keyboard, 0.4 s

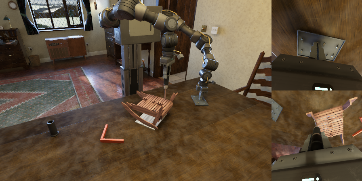R 185 362 875, 1 100 0, -59 0 -80, 31. L 511 642 1058, 1 100 0, -7 0 -100, 4. Base. Camera 657, -1 47 88, 100 2 0

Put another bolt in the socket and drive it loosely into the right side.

R> x31 L> x3
